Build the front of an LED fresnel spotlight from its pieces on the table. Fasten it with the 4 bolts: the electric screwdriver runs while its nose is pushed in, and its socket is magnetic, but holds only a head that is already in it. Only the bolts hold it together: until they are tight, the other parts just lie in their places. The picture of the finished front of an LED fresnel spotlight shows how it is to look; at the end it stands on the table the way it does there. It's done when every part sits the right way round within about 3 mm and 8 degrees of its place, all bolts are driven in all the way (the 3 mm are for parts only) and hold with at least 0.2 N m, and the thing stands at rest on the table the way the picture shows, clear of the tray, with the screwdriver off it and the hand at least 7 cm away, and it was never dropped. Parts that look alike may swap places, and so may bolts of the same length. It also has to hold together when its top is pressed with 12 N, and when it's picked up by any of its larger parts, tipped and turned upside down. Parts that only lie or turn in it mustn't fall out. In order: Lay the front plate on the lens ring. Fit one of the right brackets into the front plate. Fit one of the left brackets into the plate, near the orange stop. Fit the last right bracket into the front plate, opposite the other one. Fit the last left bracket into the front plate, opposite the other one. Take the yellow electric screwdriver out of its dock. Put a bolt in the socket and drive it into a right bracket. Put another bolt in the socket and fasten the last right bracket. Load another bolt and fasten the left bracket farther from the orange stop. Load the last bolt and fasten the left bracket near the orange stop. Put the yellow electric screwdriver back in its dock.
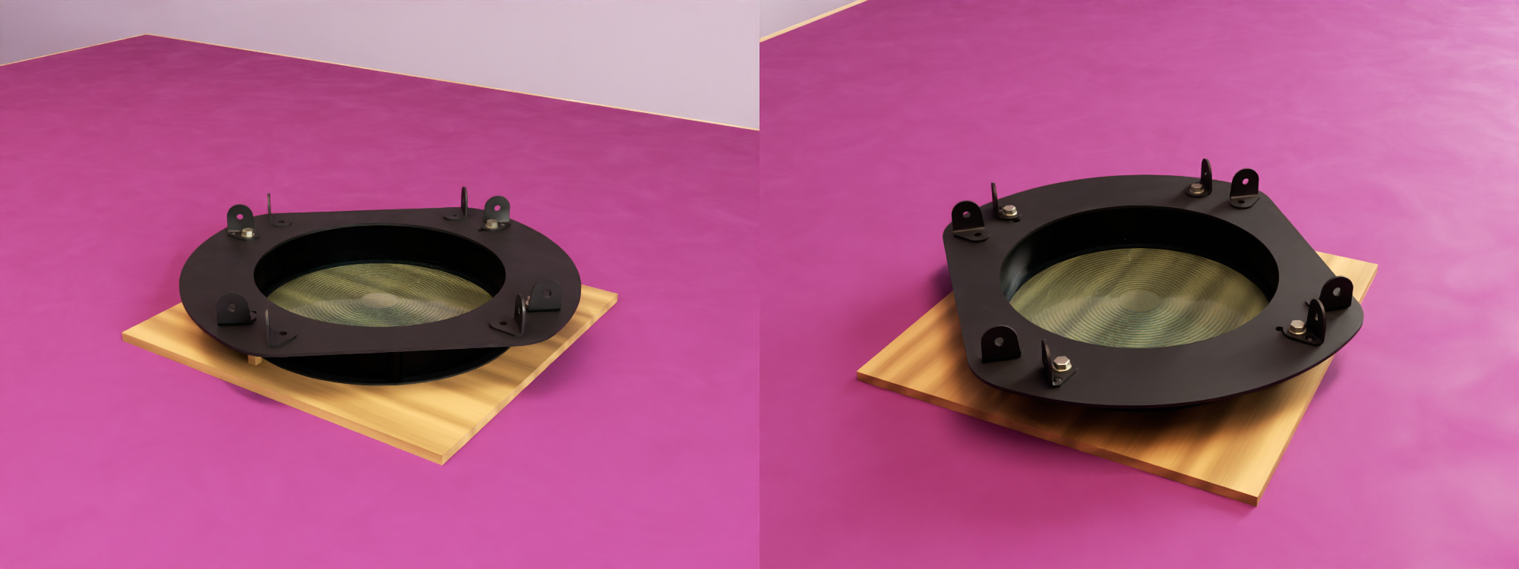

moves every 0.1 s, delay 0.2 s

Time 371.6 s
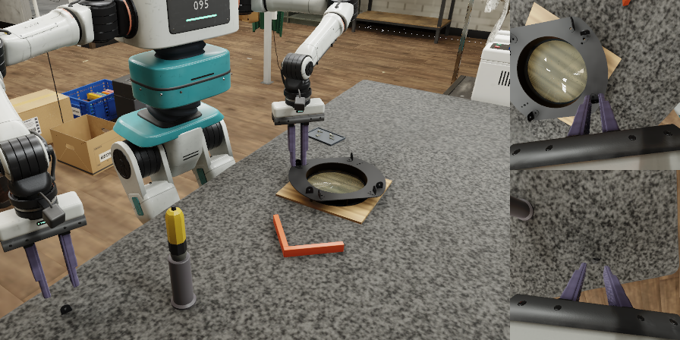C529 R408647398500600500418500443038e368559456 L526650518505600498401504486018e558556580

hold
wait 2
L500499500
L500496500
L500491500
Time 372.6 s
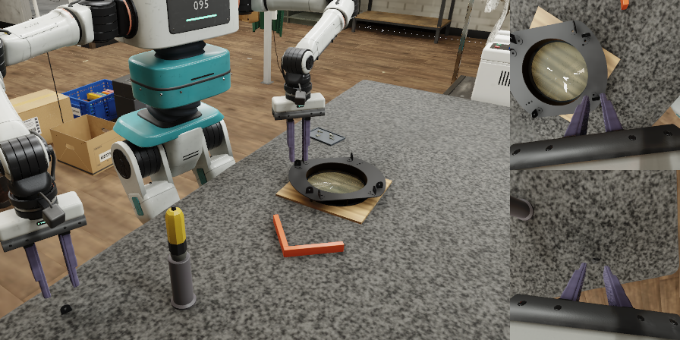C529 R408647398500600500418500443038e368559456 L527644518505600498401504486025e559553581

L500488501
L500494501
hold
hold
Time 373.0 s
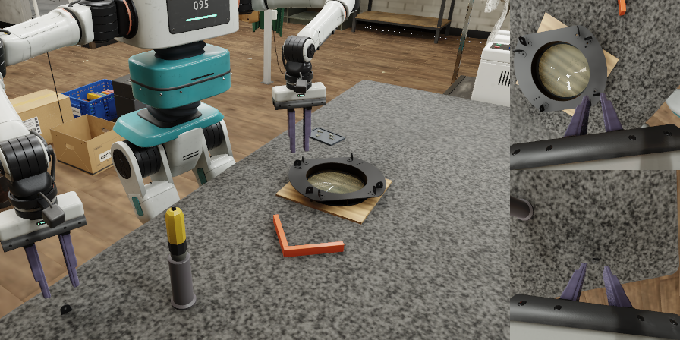C529 R408647398500600500418500443038e368559456 L527639518505600498401504486025e559550582

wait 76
R500501499500499500497
R500504499
R501507499500499500500
R501511497500498500497
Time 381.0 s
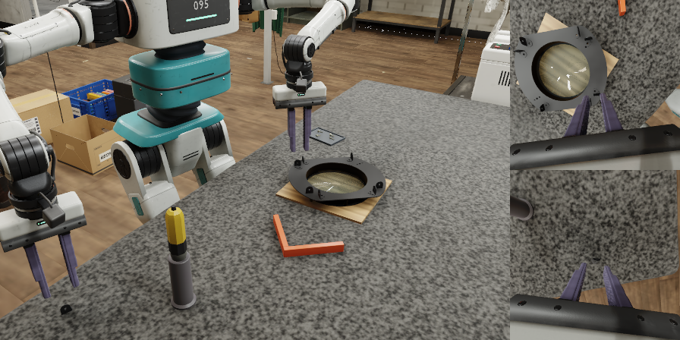C529 R409647398500600500419500442038e368559456 L527639518505600498401504486025e559550582

R502514496500497500500
R502516497500497500497
R501515497499497500500
R500512498499499500497
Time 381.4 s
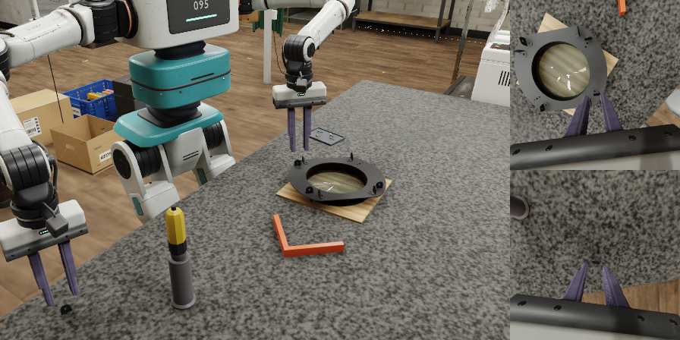C529 R409652397500600500420500439029e371561455 L527639518505600498401504486025e559550582

R500509500
R500505500500500500500
R501503500
hold
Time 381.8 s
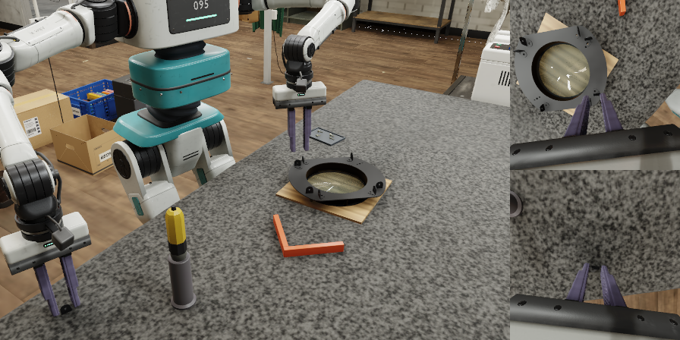C529 R409657396499600500421499438026e373562455 L527639518505600498401504486025e559550582

hold
R500500500500500500497
hold
hold
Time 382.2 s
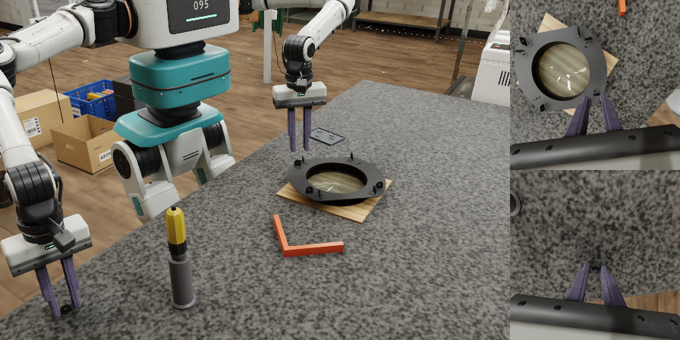C529 R409658396499600500422499438026e373563454 L527639518505600498401504486025e559550582

R500500500500500500497
hold
R500500500500500500497
hold
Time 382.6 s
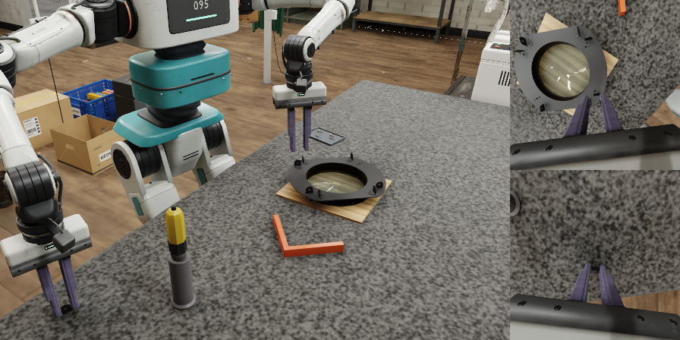C529 R409658396499600500421499438020e373563454 L527639518505600498401504486025e559550582

R500500500500500500497
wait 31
R500499500
R501495500
R501490500
R500483501
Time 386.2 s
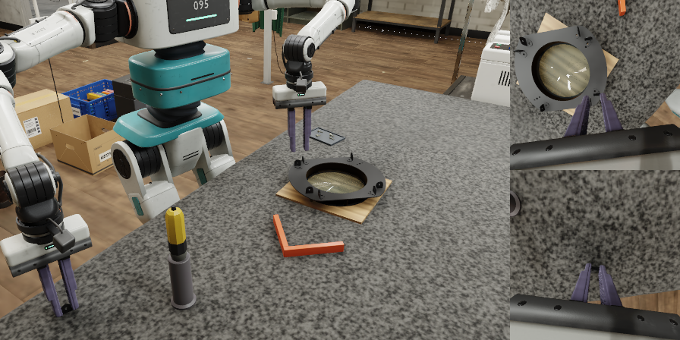C529 R409657396499600500422499438017e373562455 L527639518505600498401504486025e559550582

R500476501
R502470503
R505469507501500499500
R511471513503499498500
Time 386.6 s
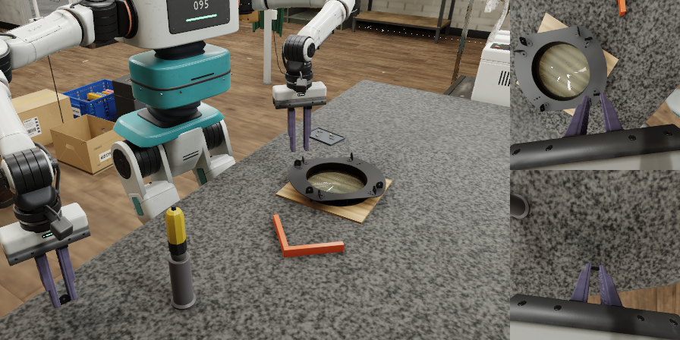C529 R410649397500600499422499438017e369559456 L527639518505600498401504486025e559550582

R517474521504499497500
R524475529504499496500
R528475534505498495500
R530476537506498495500
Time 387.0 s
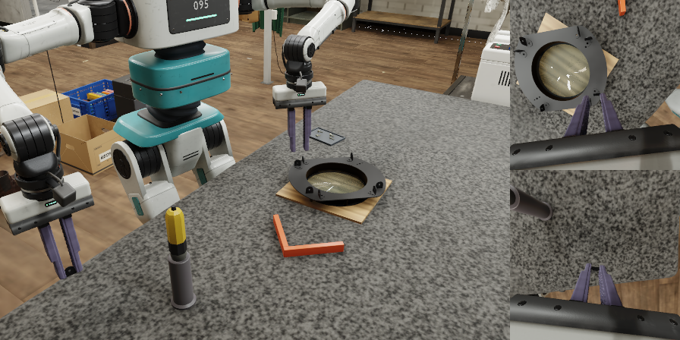C529 R416637404503600503422504437017e365557458 L527639518504600498401504486025e559550582

R530476539506499495500
R529475539505498495500
R529475538506498494500
R530477536506498494500
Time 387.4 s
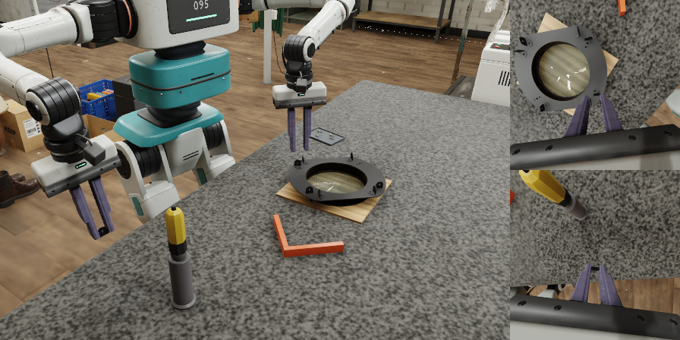C529 R428626420510599510424514436017e363555459 L527639518504600498401504486025e559550582

R531477536506498495500e504494498
R531477537505498495500
R532478537505499494500
R532478537506499494500
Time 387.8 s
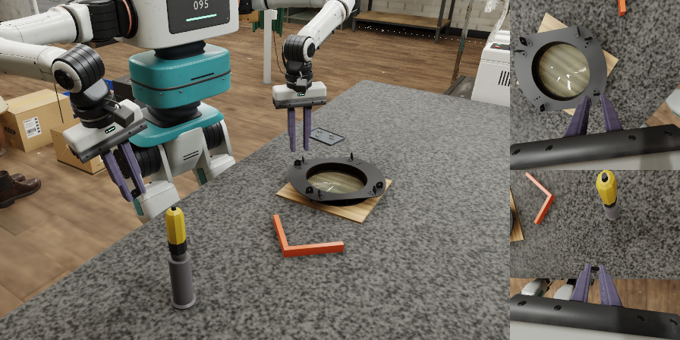C529 R441615436518597518428525435017e364553458 L527638518505600498401504486025e559549581

R532476536506498494500
R532477534505498494500e512494494
R532478534505498494500
R531477535505498494500
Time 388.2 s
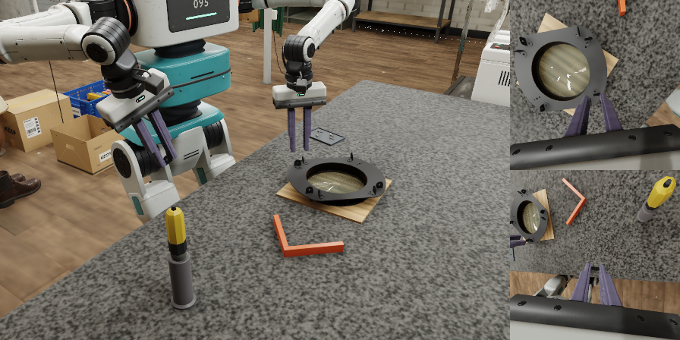C529 R455606452525593525432536436017e368552456 L527639518505600498401504486025e559549581

R529478536505498494500
R524480533504499495500e512493496
R519484527504499496500
R513489518503499497500
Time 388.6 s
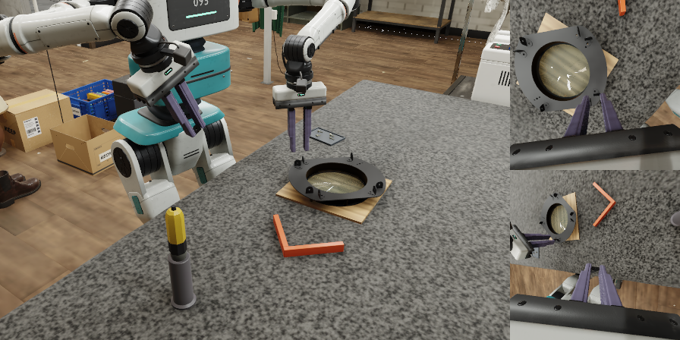C529 R468596467532589532437545437017e375550453 L527639518505600498401504486025e559549581

R507493510
R503496504501500499500
hold
R500500500
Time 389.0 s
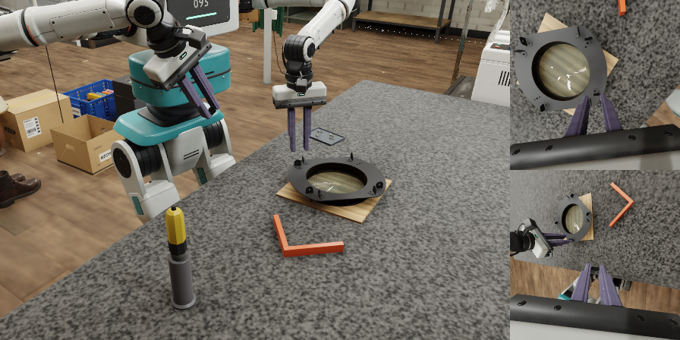C529 R473592474534587535439549438017e377548453 L527639518505600498401504486025e559550581

hold
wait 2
B500500501
R502500501500499500500 L501500502 B500500508
R507500503500498500500 L504500506500498500500 B500500520
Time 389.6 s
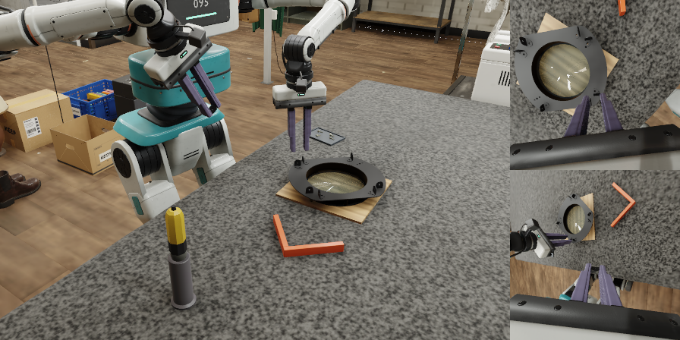C529 R473592474535587535439550438017e377549453 L527639518505600498401504486025e559550582

R514500505500496500500 L508500512500496500500 B500500533
R518500507500495500500 L510500516500495500500 B500500544
R518500509500495500500 L509500517500495500500 B500500554
R516500510499496500500 L508500517500495500500 B500500563
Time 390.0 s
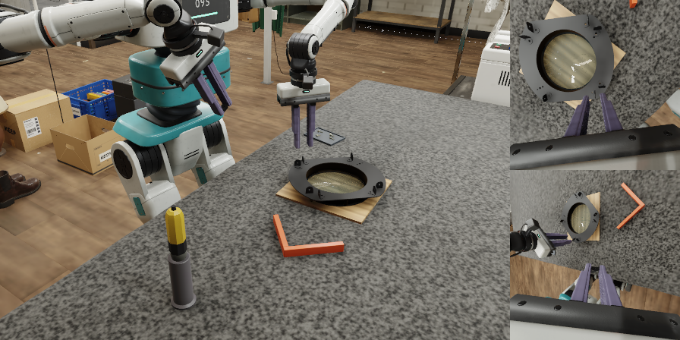C529 R484592478531587539447550432017e395548447 L533639528505600499403504476025e559549597

R513500509499496500500 L506500516500496500500 B500500569
R511500508500497499500 L504500513500496500500 B500500573
R508500507500498499500 L502500509 B500500576
R505500505500498500500 L501500506501498500500 B500500576
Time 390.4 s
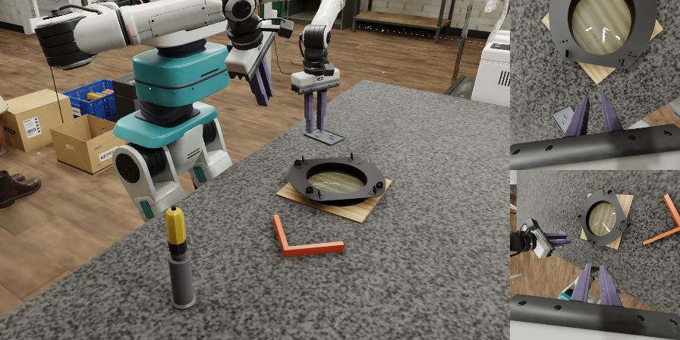C529 R509592494519587545466549420017e430548442 L542639556505600500413504451025e553549629

R502500502500499500500 L500500504 B500500574
R499500499 L500500500500500500500 B500500570
R497500496500502499500 L500499496500501500500 B500500564
R495499493500503499500 L500500491500502500500 B500500555
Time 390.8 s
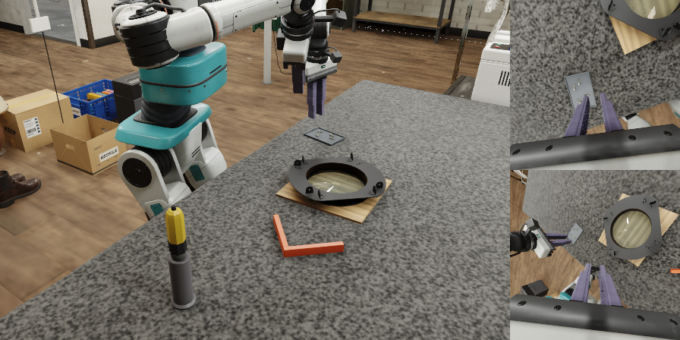C529 R527592515507587549487550414017e463548445 L544639583505600501428504431025e538549656

R494500490500503500500 L501500488500503500500 B500500546
R493500487500504500500 L502500485500504500500 B500500535
R492500485500504500500 L502500483501505500500 B500500523
R491500482500505500500 L502500481501505500500 B500500510
